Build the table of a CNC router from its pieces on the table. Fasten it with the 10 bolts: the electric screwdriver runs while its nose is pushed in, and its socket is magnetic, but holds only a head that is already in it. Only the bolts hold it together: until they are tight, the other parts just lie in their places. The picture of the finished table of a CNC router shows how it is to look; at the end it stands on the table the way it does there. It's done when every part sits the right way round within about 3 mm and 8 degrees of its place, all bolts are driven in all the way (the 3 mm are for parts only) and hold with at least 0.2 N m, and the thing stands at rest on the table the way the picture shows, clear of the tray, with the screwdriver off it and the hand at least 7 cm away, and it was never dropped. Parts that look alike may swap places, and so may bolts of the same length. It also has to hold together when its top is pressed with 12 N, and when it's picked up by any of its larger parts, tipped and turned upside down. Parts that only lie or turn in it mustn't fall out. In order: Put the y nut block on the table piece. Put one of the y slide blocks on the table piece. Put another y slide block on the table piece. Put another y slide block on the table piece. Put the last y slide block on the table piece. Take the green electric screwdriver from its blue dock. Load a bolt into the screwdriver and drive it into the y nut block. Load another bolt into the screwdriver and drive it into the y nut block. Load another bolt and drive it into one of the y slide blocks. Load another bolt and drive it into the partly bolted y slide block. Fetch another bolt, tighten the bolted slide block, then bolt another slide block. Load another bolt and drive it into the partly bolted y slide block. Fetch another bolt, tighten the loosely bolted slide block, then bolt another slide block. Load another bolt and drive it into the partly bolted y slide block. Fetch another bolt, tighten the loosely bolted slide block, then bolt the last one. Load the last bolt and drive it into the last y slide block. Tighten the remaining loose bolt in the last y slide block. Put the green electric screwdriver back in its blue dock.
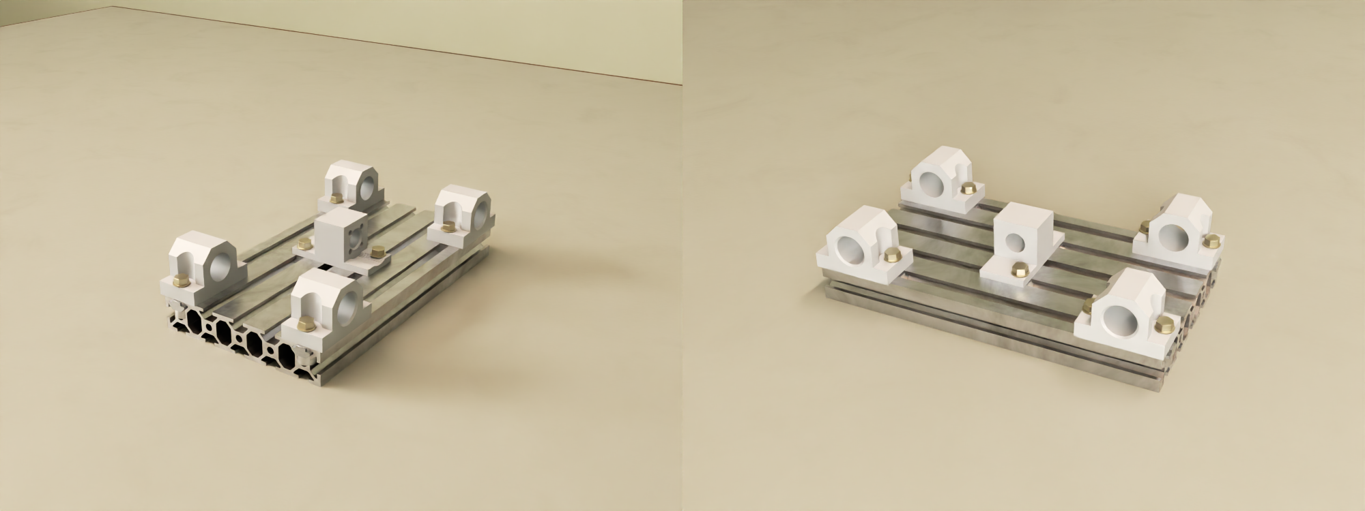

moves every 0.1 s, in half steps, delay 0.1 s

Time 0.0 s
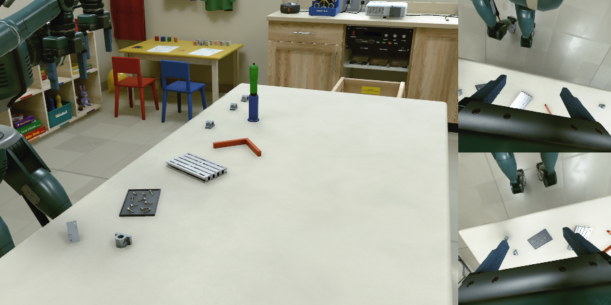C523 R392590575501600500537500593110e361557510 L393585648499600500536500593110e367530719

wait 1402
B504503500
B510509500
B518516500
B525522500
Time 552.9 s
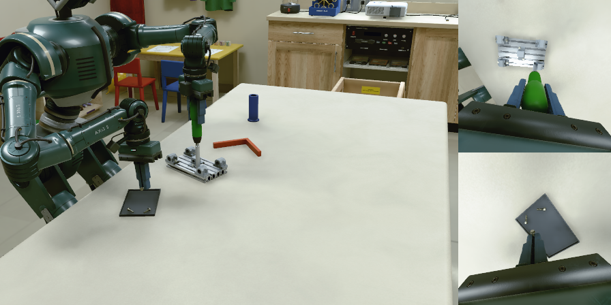C523 R441658553510599489409513539003e378616511 L474623594500600501563501422036e477571669

R514500525482468492500
R514500525481468490500
R514498525482468489500
R514498525482468489500
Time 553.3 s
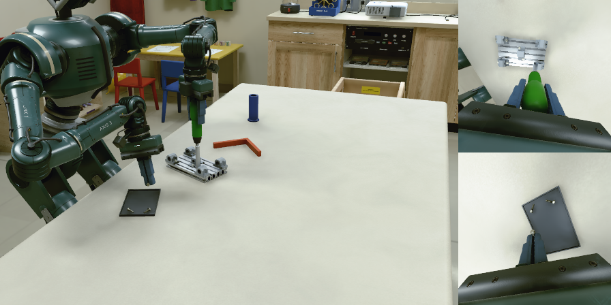C523 R444658559521595479404524514003e383617513 L474623594499600501563501422036e477571669

R514498528482468489500
R514498528482468489500
R514498528482468489500
R514500528484468490500 L500508500
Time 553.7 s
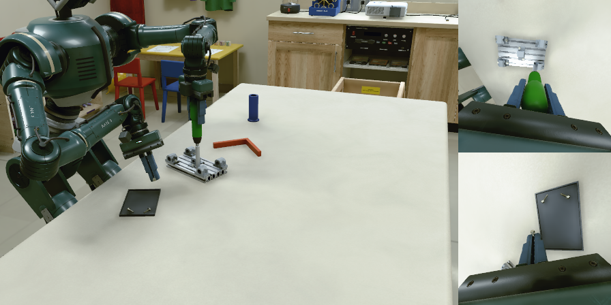C523 R447657565535590474406532487003e387617515 L474623594499600501563501422036e477571669

R514498528484468490500
R514498528482468489500
R514498528481468490500
R514498528481468490500
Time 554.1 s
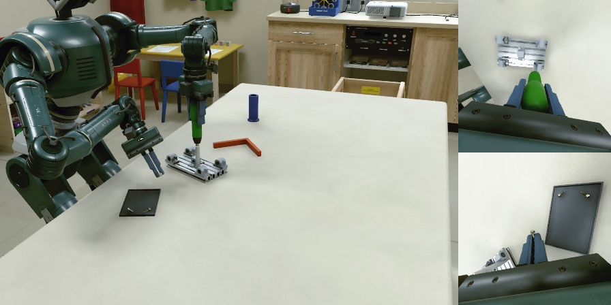C523 R449657571548583472416536461003e391618517 L474624594499600501563501422036e477571669

R515496529482468489500
R513498531484468490500e520490504 L500508500
R513498531484468490500
R513498531482468489500
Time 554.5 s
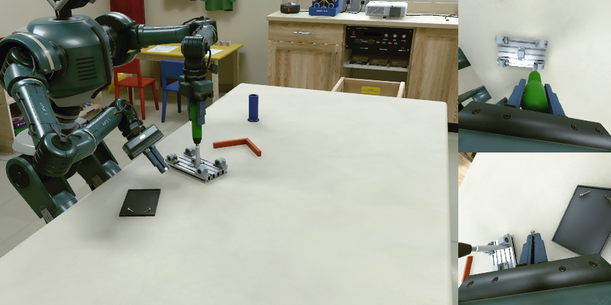C523 R452656577560576474429535440003e395617519 L474624594499600501563501422036e477571669

R512496532482468489500
R512496532482468489500
R511498531481468490500 L500508500
R512498532482468492500 L500506500
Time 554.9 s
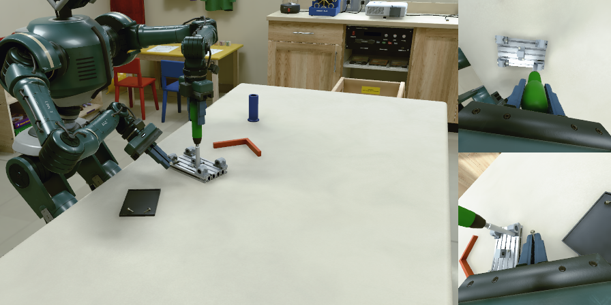C523 R455656584573566481451530418003e399615520 L474624594499600501563501422036e477571669

R512498532484468490500 L500500500
R513498531482468489500 L500498500
R512498532482468489500 L500500500
R510498533484468490500 L500500500
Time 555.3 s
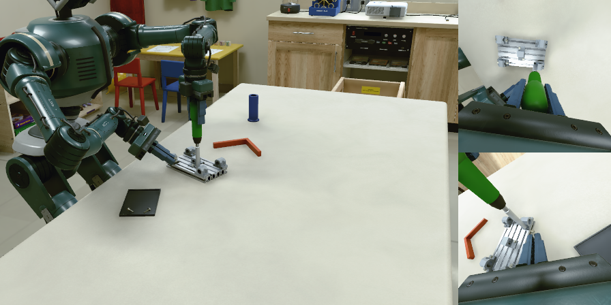C523 R457655591581558491475521406003e402613521 L474624594499600501563501422036e477571669

R509498535484468490500
R509498535481468490500
R510498533481468490500
R515508529484470490500
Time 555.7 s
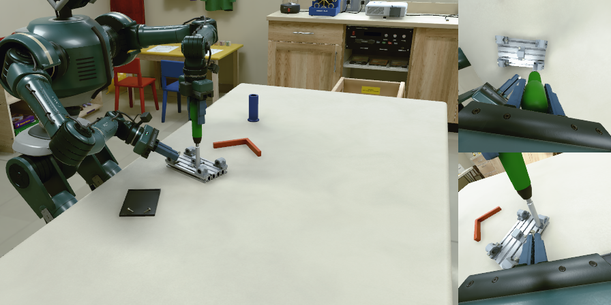C523 R459655598586551504499509400003e405611522 L474624594499600501563501422036e477571669

R521524527488476492500
R523538520493484495500
R522542510e510508515
R517536504500498500500 Le500494500
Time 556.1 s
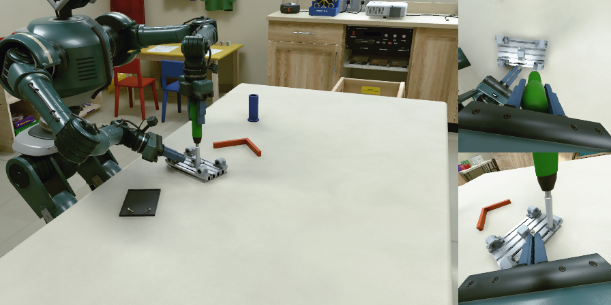C523 R463661603587548513515500401003e407610524 L474624594499600501563501422036e477571669

R508524501
R502516499
R500512500
R500510500
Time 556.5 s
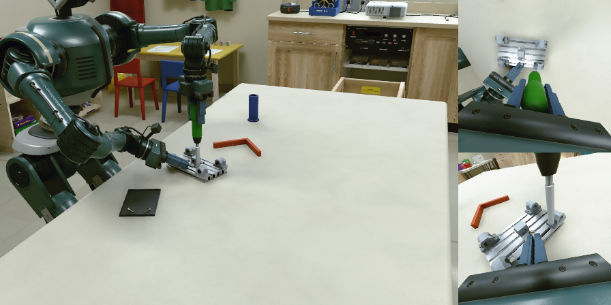C523 R465665604587547514515500401003e408611526 L474624594499600501563501422036e477570669

hold
hold
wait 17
L502498499
L500488500
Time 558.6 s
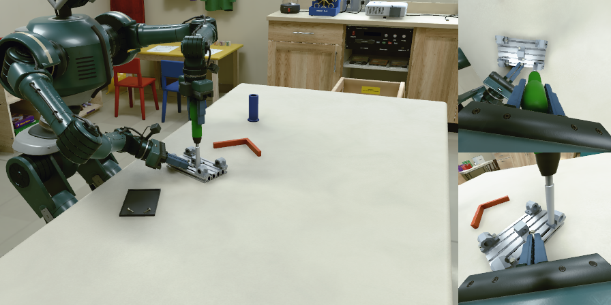C523 R465665604588546513515500401003e408612526 L474624594500600501563501422036e477570669

L500480500
L500474500
L503474500
L502468499
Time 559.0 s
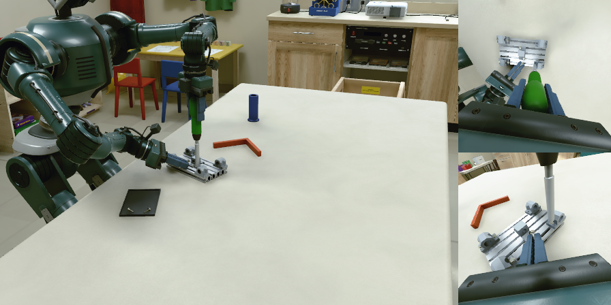C523 R465665604588546513515500401003e408612526 L473620594499600500563501422036e477569669

R499502498 L497456500
R497480500 L494438502
R492462497502496496500 L483430504e491460502
R482458492504486483500 L455438513
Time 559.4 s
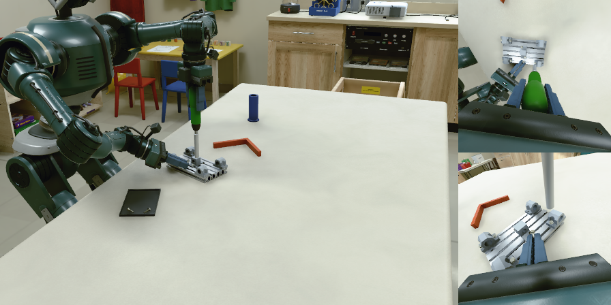C523 R465664604587548514515501401003e408611525 L473611594499600500563501422036e477565669

R471466488506480473500 L438456520
R467470486509476471500 L436472518
R467476486508476472500 L445484516
R470478489507480475500 L461492510
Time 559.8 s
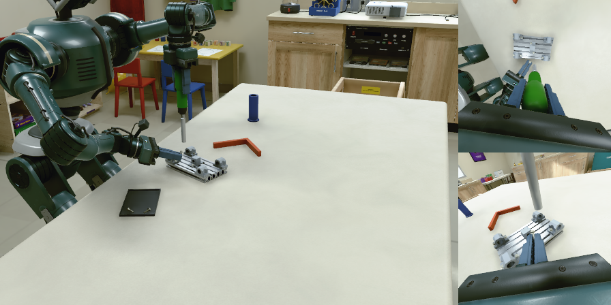C523 R460656601591532527528501404003e400608517 L462601597500600500563500422036e475559670

R481480493506484479500 L475496508
R501480502504490489500
R517484507502496496500
hold
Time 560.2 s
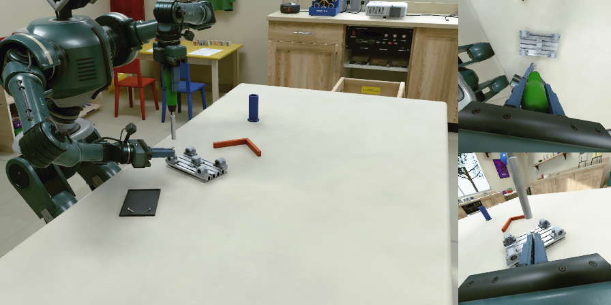C523 R456651600590518539540501408003e392607512 L456600599499600500563501422036e475558671

L500500500
hold
hold
R500500500
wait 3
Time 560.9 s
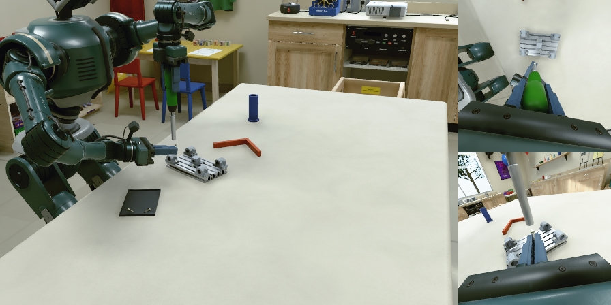C523 R458650601590517539540501408003e393607512 L456600599499600500563501422036e475558671

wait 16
R500496500499506498500
R497494500499514498500
R496494498500520500500e513518515
R496494495500522500500
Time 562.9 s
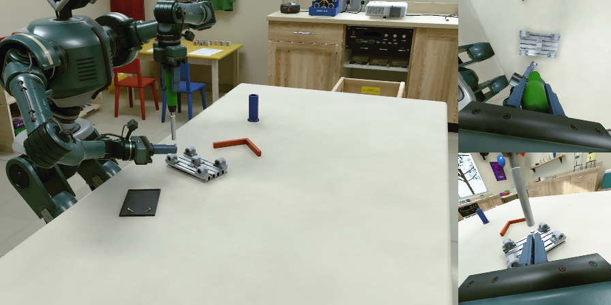C523 R457649600593517533534500406003e394608513 L456600599499600500563501422036e475558671

R496494498500520500500
R497494500500516500500
R499494498
R499490498
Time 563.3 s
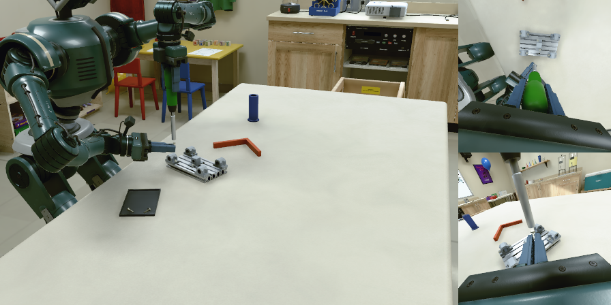C523 R457648600596518521521500402003e396613517 L456600599499600500563501422036e475558671

R499488498500502500500
R500490500
R501492502
R501492502
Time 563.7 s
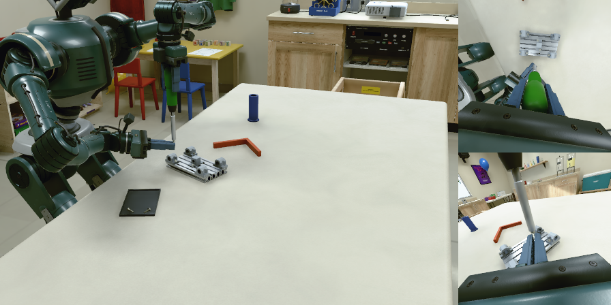C523 R457646600596518520520500402003e396613517 L456600599499600500563501422036e475558671

R500494500500510500500
R500494500500522500500
R500496500500528500500
R499500498500526500500
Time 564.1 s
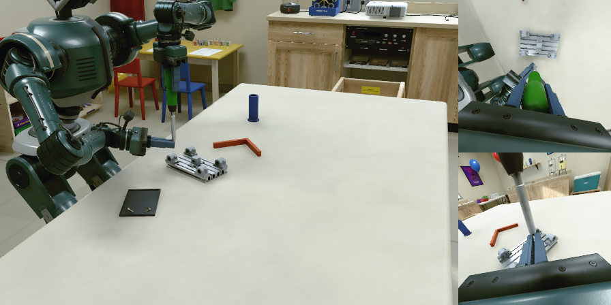C523 R457645600598518510510500400003e398616520 L456600599499600501563501422036e475558671

R499500498499516498500
R500500500499506498500
hold
hold
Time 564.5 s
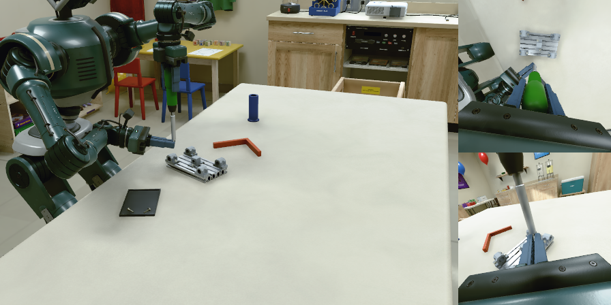C523 R457645599598518500500500400003e399621525 L456600599499600500563501422036e475558671

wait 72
R500500500500500500515
R500500500500500500509
hold
hold
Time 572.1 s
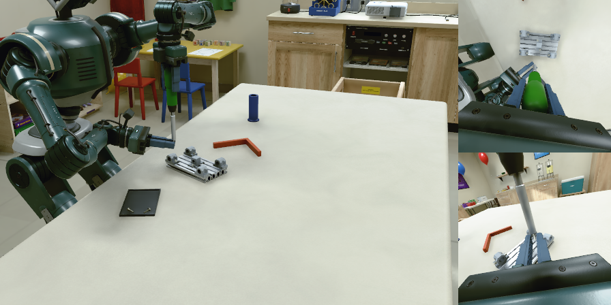C523 R457645600598518500500500400012e400621525 L456600599499600500563501422036e475558671

R497500500
R482498500
R465494499500500500503e493502498
R455492488498504507500
R458494473496508514500
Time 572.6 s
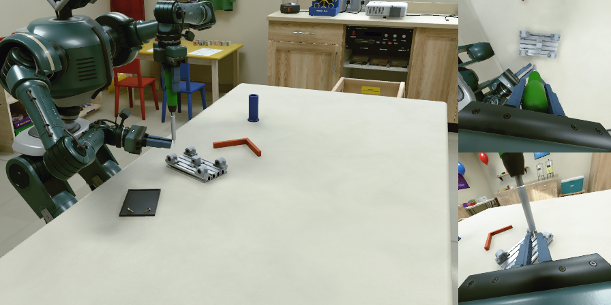C523 R453644599598518500500500400015e399622525 L456600599499600500563501422036e475558671

R476498457494512521500
R494500463495512518500
R500500482498506510500
R502500496500502503500
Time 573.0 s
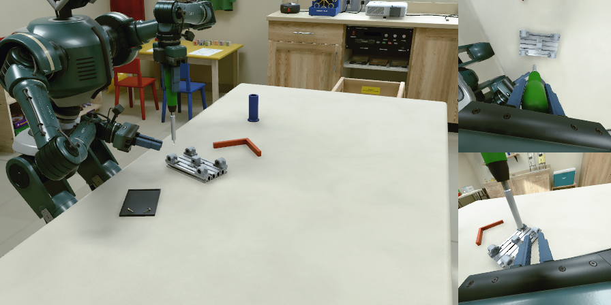C523 R447644592595530492493496400015e395620521 L456600599499600500563501422036e475558671

R500500500
R500500500
hold
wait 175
R500500497
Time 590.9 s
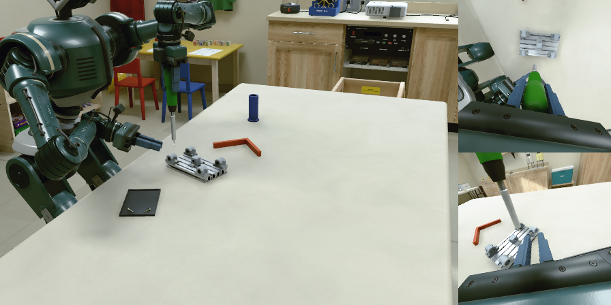C523 R447644592595531491492496400015e395620521 L456600599499600500563501422036e475558671

R503504482
R506508458
R508510440
R511512430 L502498499
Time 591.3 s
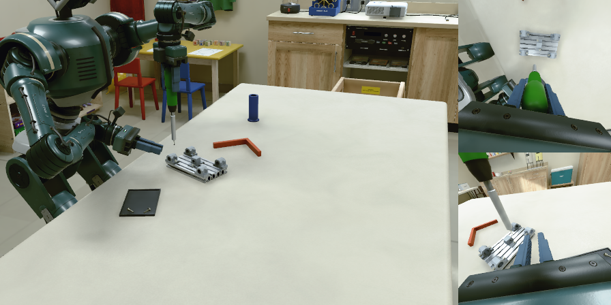C523 R448645586595531491492496400015e392617517 L456600599499600500563501422036e475558671

R511512424e447444451 L518504493
R512512423 L537510484
R511512427504504502500 L559518473
R507512432510508505500 L575522464e499512477
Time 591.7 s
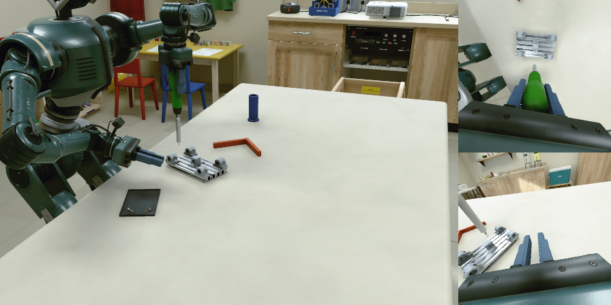C523 R451648569595531491492496400015e380606507 L461602596499600501563501422036e476559670

R505506451518516505500 L581528462
R502502469525522507500 L579534466
R499500480526524509500 L554542477
R498498483526524509500 L526546488
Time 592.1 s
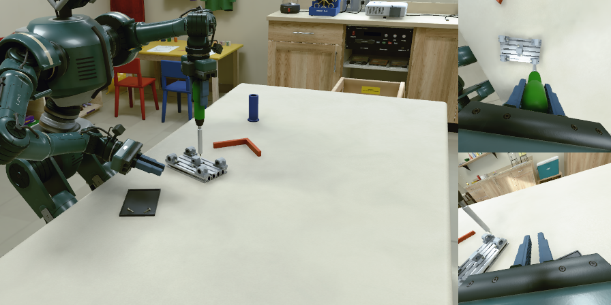C523 R452649560591538484479510403015e374601503 L478609589499600501563501422036e475563664

R496500483529526509500 L509538495
R496500483529526509500 L502526499
R496500483528526508500 L500514500
R497500484527526506500 L500506500
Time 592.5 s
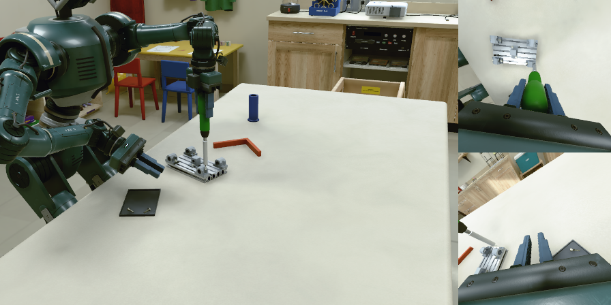C523 R452649556585548477460527412015e374601503 L480617588499600500563501422036e476568663

R497502484525526507500
R497502484527526506500 L499500498
R494500484525528505500 L500502500e498494501
R494500484525528505500e507496499 L500502500
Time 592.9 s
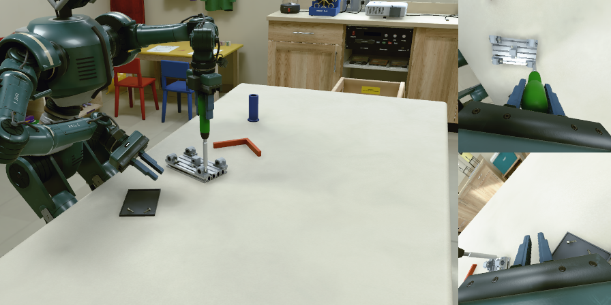C523 R451649554578556472445539427015e374601503 L480618588499600500563501422036e476568663

R494500484525528505500 L500500500
R493502485524530503500 L500502500
R491504487524532503500
R494502487523530502500
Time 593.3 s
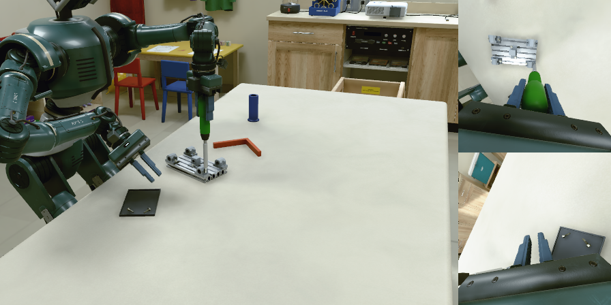C523 R450649550568565466428550452015e375601503 L480619588499600500563501422036e476568663

R492502488523530502500
R489504488523532502500
R491504489521532503500
R492502488520532501500
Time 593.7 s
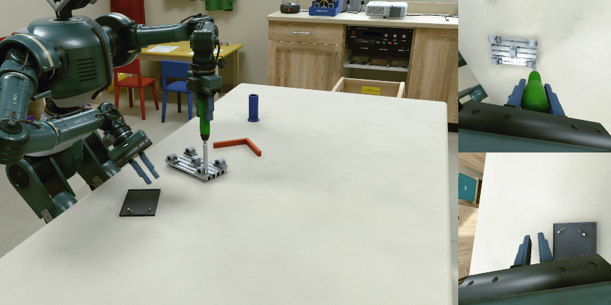C523 R448650547558573463419555480015e375601504 L480619588499600500563501422036e476568663

R491502489521532500500
R491502489521532500500
R489502491518532500500
R491502492518532500500
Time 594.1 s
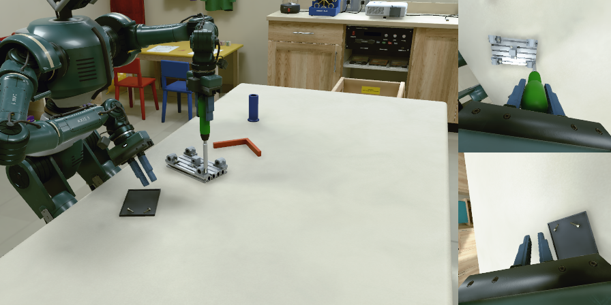C523 R447650545549579462417555508015e375602504 L480619588499600500563501422036e476568663

R491502492518534500500
R491502492518534500500
R490502495518534500500e500498500
R490500495517534498500
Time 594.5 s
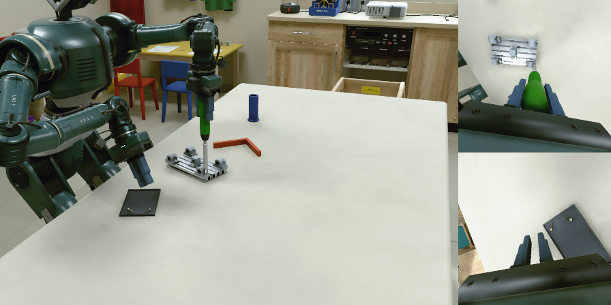C523 R445650543539584463423552536015e375603504 L480619588499600500563501422036e476568663

R490502495517534498500
R489502496517534498500
R489502496516534500500
R490502495516534500500
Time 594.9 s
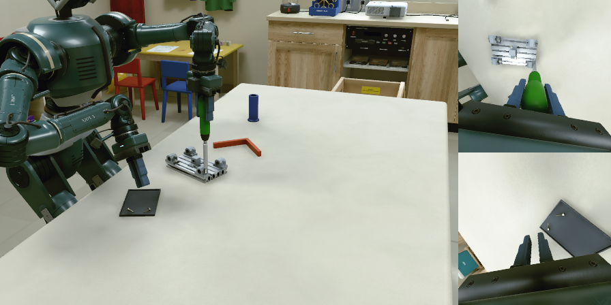C523 R443650542531588465436547561015e375604505 L480619588499600500563501422036e476568663

R492502497514534498500
R490502498514536498500
R490502498516536500500
R490502498516536500500
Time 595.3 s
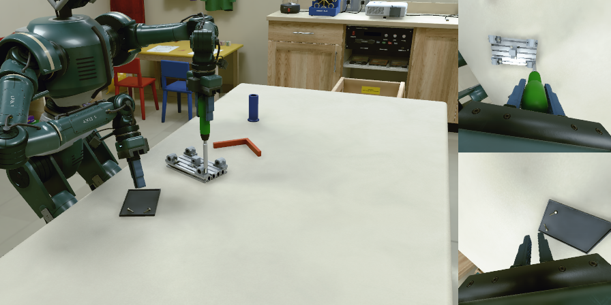C523 R441651541522592468455539581015e375605505 L480619588499600500563501422036e476568663

R492502499514534498500
R490504501514534498500
R492504499513536499500
R492502499514536501500
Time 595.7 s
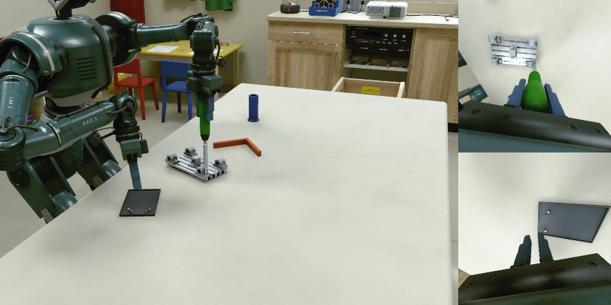C523 R439652540515595474479529593015e374606505 L480619588499600500563501422036e476568663

R491504502514536501500
R491504502513536499500e496498498
R493504504513536499500
R493502504513536499500
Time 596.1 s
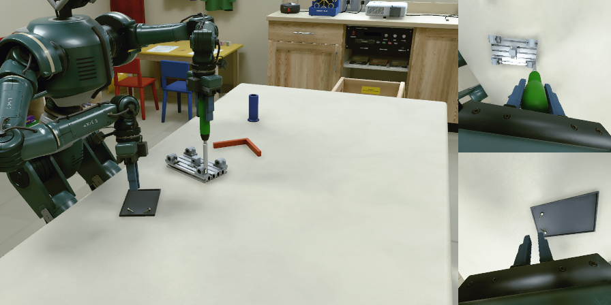C523 R437653540508598480505519598015e373607505 L480619588499600500563501422036e476568663

R493504504513536499500
R493504504513536502500
R494504505513536502500
R494504505513536499500
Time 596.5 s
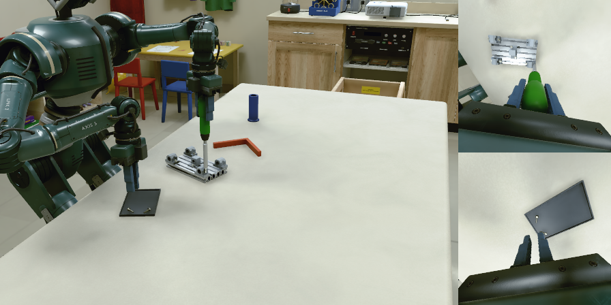C523 R435653540503599488532510594015e371608505 L480619588499600500563501422036e476568663

R493506504513536499500
R493508504513534499500
R495528504511528501500
R497550503507520502500
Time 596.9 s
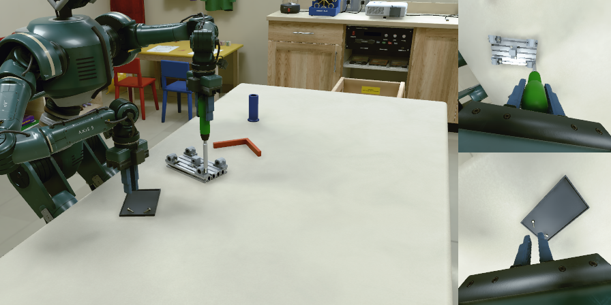C523 R433655541501600497555502583015e369609505 L480619588499600500563501422036e476568663

R498552501503510500500
R500540500502504499500
R500520500
hold
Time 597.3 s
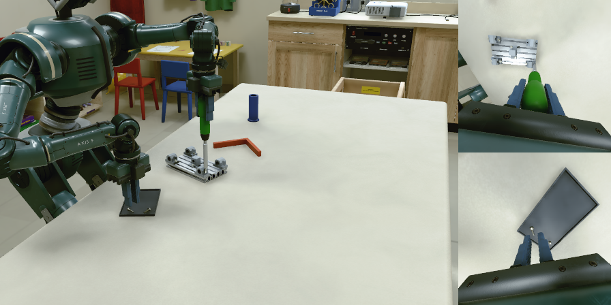C523 R433665541501600500561500579015e366612507 L480619588499600500563501422036e476568663

R500500500
hold
hold
hold
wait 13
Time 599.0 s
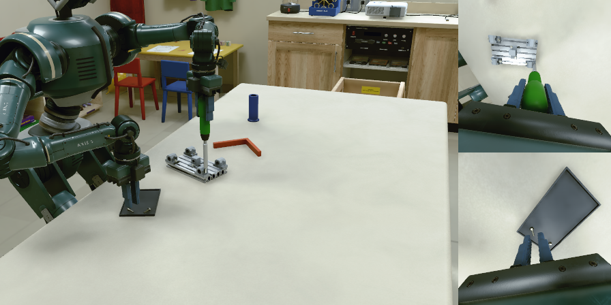C523 R433665541501600500561500579015e366612507 L480619588499600500563501422036e476568663

hold
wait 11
R500506500 L498500501
R500514500 L498502501
R498516501 L501504502
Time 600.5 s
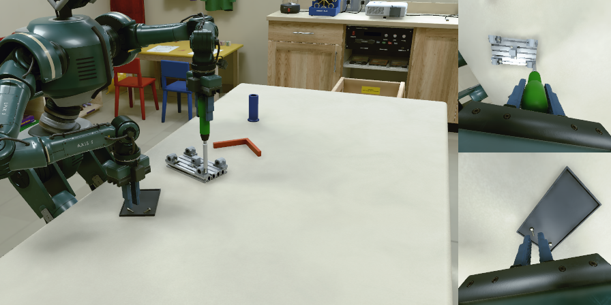C523 R433666541501600500561500579015e366612507 L480619588499600500563501422036e476568663

R500514500
R500512500 L500502500
R500510500500498500500 L500504500
hold
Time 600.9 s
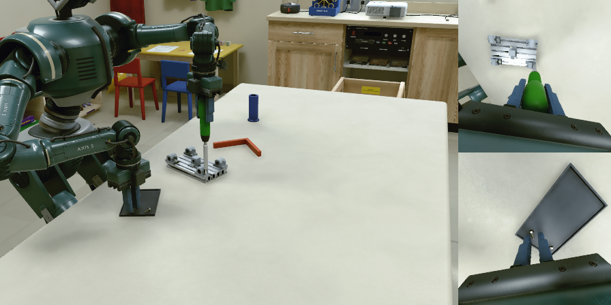C523 R433669541501600500561500579015e366613507 L480620588499600500563501422036e476568663

L500500500
hold
hold
hold
R500500500
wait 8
R500500500500500500492 L500500500
L499502498
L499504498
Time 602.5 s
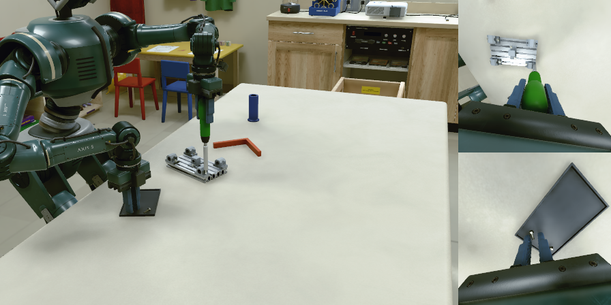C523 R433670541501600500560500580014e366613507 L480621588499600500563501422036e476569663

hold
L500502500
R500504500 L498502501
L498502501
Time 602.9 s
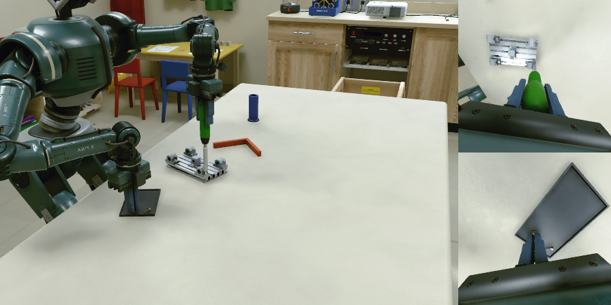C523 R433670541501600500560500580004e366613507 L480622588499600500563501422036e476569663

R498504501 L500502500
R498504501 L500502500
hold
hold
